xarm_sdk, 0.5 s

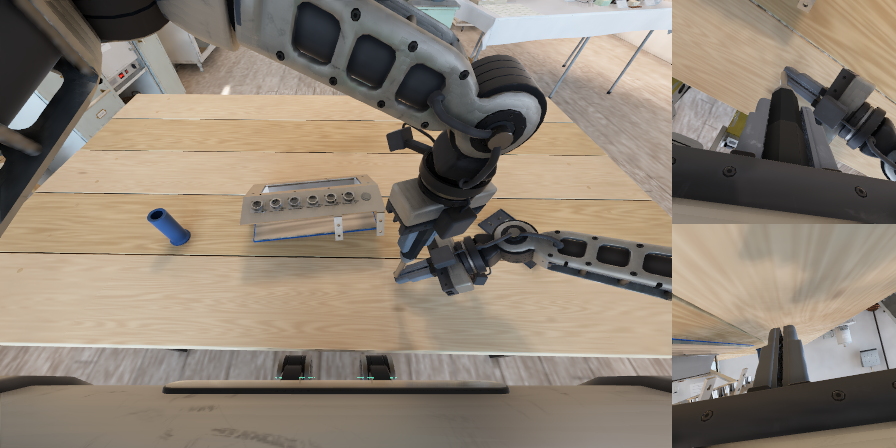R 297 -138 35, -7 81 -58, -100 -8 0, 2. L 297 -125 186, 0 0 -100, 31 -95 0, 28. Base. Head 0 55. Camera 112 0 494, 57 0 -82, 0 -100 0
right.set_servo_cartesian([297.2, -137.7, 35.2, -179.6, 54.5, -84.8])
right.set_gripper_position(13)
left.set_servo_cartesian([296.6, -124.7, 186.3, 179.9, -0.1, 18.0])
left.set_gripper_position(216)
base.move(0.0, 0.0, 0.0)
head.move(0.0, 55.0)

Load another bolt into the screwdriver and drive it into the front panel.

right.set_servo_cartesian([297.3, -138.2, 36.2, -179.5, 54.7, -84.7])
right.set_gripper_position(3)
left.set_servo_cartesian([295.6, -125.0, 187.9, 180.1, -0.2, 5.6])
left.set_gripper_position(2)
